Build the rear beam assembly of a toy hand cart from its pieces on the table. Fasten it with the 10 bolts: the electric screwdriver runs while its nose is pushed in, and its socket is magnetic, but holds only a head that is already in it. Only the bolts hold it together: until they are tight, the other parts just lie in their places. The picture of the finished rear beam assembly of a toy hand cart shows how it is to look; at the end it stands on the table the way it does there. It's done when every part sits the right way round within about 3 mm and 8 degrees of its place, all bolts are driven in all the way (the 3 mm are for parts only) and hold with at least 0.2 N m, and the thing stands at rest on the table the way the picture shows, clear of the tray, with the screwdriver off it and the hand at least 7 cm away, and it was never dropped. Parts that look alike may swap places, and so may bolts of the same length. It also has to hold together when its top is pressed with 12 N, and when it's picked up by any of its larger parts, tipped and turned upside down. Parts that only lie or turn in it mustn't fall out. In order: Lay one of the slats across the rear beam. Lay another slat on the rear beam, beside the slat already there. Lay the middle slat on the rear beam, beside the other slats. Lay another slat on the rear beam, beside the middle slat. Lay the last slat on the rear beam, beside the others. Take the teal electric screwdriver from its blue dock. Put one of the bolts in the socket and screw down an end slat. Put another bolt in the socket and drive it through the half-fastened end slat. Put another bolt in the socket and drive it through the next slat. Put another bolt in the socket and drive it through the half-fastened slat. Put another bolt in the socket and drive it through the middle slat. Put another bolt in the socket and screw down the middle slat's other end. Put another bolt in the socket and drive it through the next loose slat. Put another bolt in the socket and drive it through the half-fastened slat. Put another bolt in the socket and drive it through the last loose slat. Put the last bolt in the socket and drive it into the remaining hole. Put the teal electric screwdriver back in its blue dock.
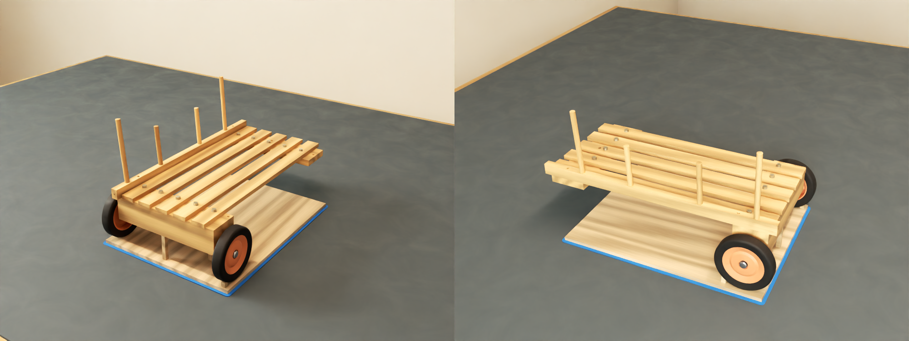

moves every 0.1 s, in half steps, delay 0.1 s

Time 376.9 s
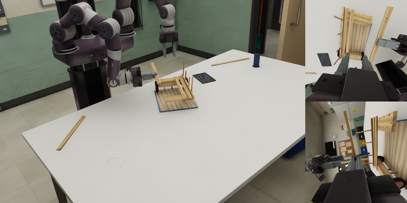C528 R496652609599499510500600501005e440582601 L513630622500600499400500490040e480522656

R568566516500500502500
R563560513
R551552510 L498498500
R539542507
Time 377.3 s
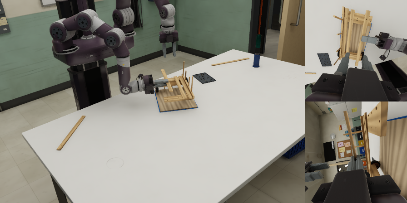C528 R511665612599499511501600501005e444596607 L513630622500600499400500490040e480522656

R530532505
R522524503
R514520503
R510514500
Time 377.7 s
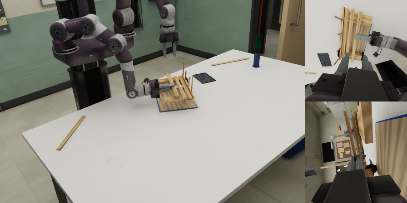C528 R517672613599500510500600501005e445604610 L513630622500600499400500490040e480522656

R506510499500500500500
R504504499
hold
hold
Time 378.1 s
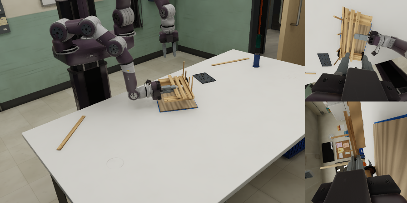C528 R519674613599500511500600501005e445607611 L513630622500600499400500490040e480522656

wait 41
R500500498500502500500
R503502497
R503504495500502500500
R499504496
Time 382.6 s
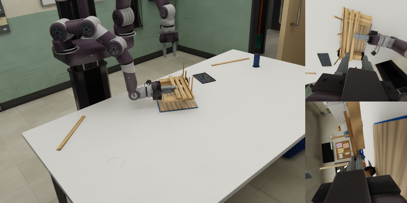C528 R519675613600500510500600501005e445608611 L513630622500600499400500490040e480522655

R496504499
R498502501
R500502502
R498500500
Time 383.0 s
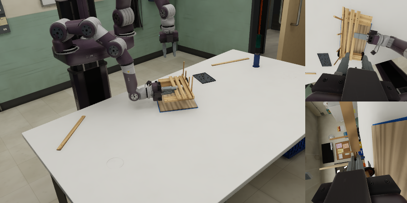C528 R520676613600500509500600501005e445609611 L513630622500600499400500490040e480522656

R498500500
R498500500
R498500500
R498502501
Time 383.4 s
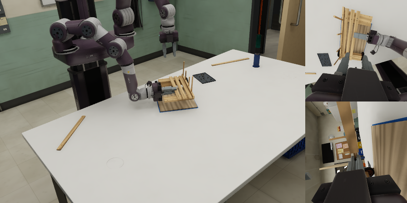C528 R520676612600500509500600500005e444610611 L513630622500600499400500490040e480522655

hold
R498502501500500500500
hold
R498504501
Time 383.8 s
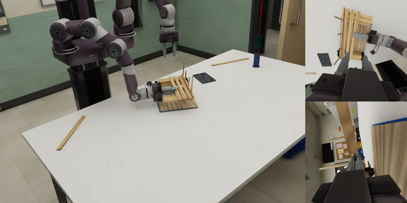C528 R520677612600500509500600500005e444611611 L513630622500600499400500490040e480522655

R498498501500500500500
hold
hold
hold
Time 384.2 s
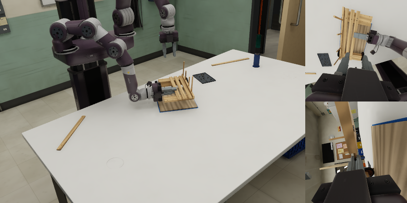C528 R520677612600500509500600500005e444611611 L513631622500600499400500490040e480522655

hold
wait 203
R498498501500500500515
R498498501500500500511
hold
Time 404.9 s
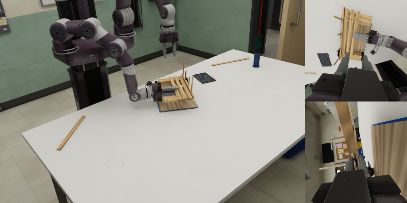C528 R520677613600500509500600500019e444610611 L513630622500600499400500490040e480522656

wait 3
R496498499
R492498498
R486498499
R478498499
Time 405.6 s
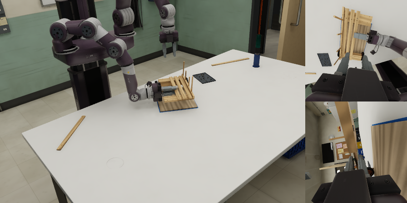C528 R519677612600500509500600500016e444610611 L513630622500600499400500490040e480522655

R468496496496500499500
R461494491490500500500
R456490485476502498500
R452482478458502496500
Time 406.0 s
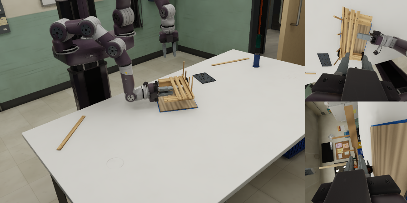C528 R514676611600500509500600497016e443609609 L513630622500600499400500490040e480522655

R450478470444502495500
R451474466433502494500
R453472464425502495500 L494502499
R454470462419502495500 L488512497500498500500
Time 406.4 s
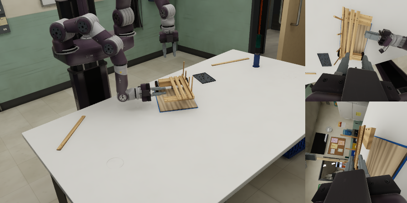C528 R504672606600501507502592460016e441604603 L513630622500600499400500490040e480522655

R452470460419504495500 L481528491500494500505
R451468457417504495500 L471544483500490500500
R452468458418502497500 L462560477500488500500
R454468460420502497500 L453574474500486498497
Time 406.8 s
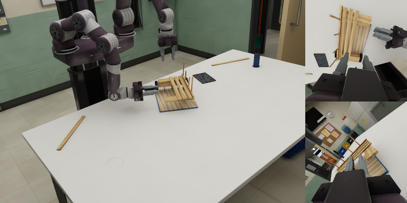C528 R494666597600501504503554416016e435598594 L510636620500600500401499486045e480525652

R452470462422502498500 L449580471499484498500
R450472459420502497500 L450580468498484500500
R452472458420502497500 L454576470498486500500
R454470458422504498500 L459570474498488500500
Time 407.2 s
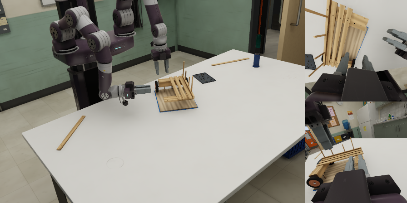C528 R484661589600501502502500400016e427592585 L500653614500600500403500475042e481534641

R454470460422504500500 L465554481498490500500
R452468460419502501500 L476536488498492500500
R450468459418502501512 L485518494
R450470459420502499500 L493506496
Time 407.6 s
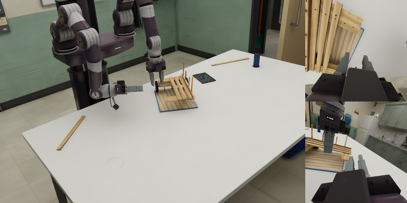C528 R474655580600501499500446416016e417586578 L493665609500600500405500468042e480543633

R452472460421502502500
R452472460421504504500
R454472462423504502500
R460474470436502501500
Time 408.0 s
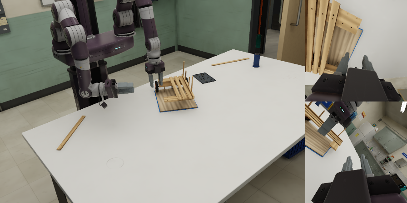C528 R464649571600501496500409459028e405580573 L493666608500600500405500468042e479544632

R471478477450502502500
R481486485465502502500
R488492491479500501500
R495496497492500500500
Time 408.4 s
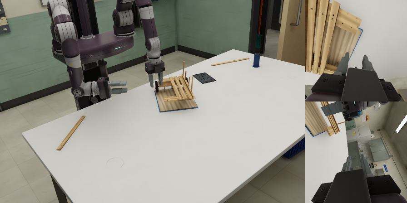C528 R457645566600501494501400496028e397576572 L493666608500600500405500468042e479544632

hold
hold
hold
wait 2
B498495494
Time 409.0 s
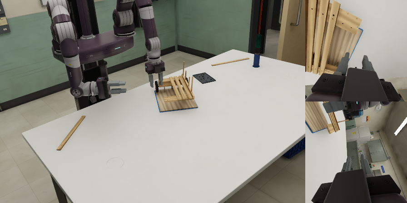C528 R456645565600501494501400500028e396576571 L493666608500600500405500468042e479544632

B494483481
B488468465
B484455452
B481449444
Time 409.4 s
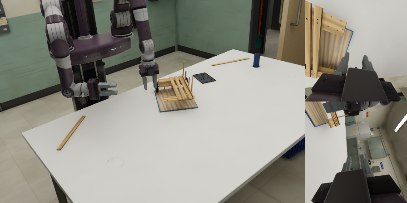C528 R441645560599501487501400500028e384576570 L480666600500600499403500474042e471544626

R494498501 L494496501500500500500 B480447442
B481452447
B485460456
B490474471
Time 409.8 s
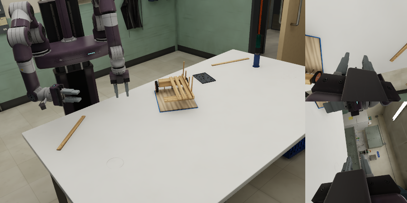C528 R399645549596500472500400499028e347576568 L444666582500600500400500490042e441544610

B496487486
B500488487
B503477474
B504461457
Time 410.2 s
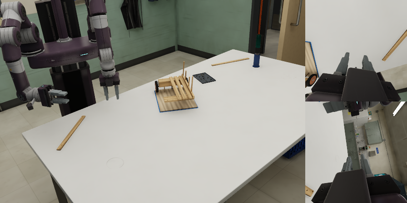C528 R388644547594501466501400500028e333576569 L435666578499600499400499496042e430544604

L482496496 B504449445
B503444441
B503447443
B503456452
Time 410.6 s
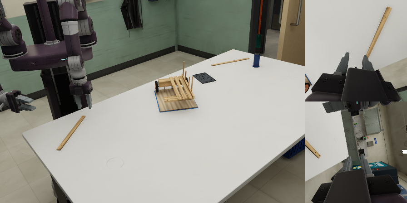C528 R348645535588500452500400499028e302576567 L399666558500600500401500512042e402544588

B502469465
B501485483
hold
hold
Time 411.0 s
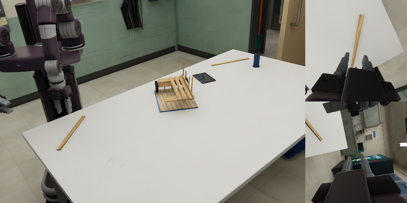C528 R328645533583501445500400499028e281575568 L381666552500600500402500520042e383544579

hold
hold
hold
hold
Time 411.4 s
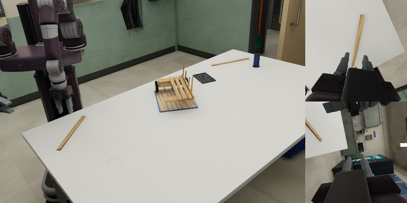C528 R329645533583501445500400499028e281576568 L382666552500600500402500520042e383544579

hold
hold
hold
hold
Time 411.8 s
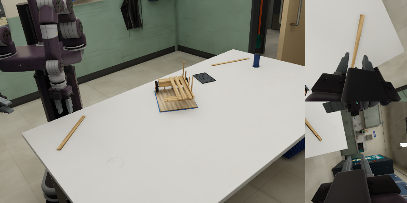C528 R329645533583501445500400499028e281576568 L382666552500600500402500520042e383544579

hold
hold
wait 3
L500504502
L500514502
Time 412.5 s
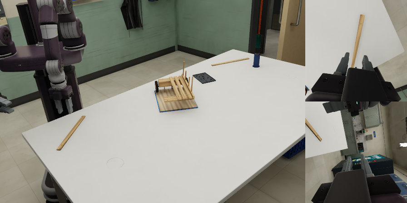C528 R329645533583501445500400499028e281576568 L382666552500600500402500520042e383544579

L500528500
L502544500
L502558500
L500570500
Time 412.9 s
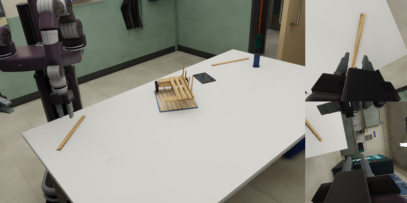C528 R329645533583501445500400499028e281576568 L382674551500600500402500520042e383549576

L498570500498498500500
L498562500
L498546501
L500530502
